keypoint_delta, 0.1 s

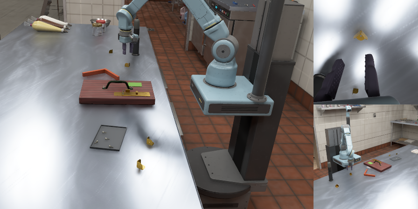R -136 505 1697, 0 100 0, -67 0 -74, 38. Base. Camera 586, 3 43 90, 100 -7 0

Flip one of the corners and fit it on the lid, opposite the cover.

R511515486481498520473498527 B500500500
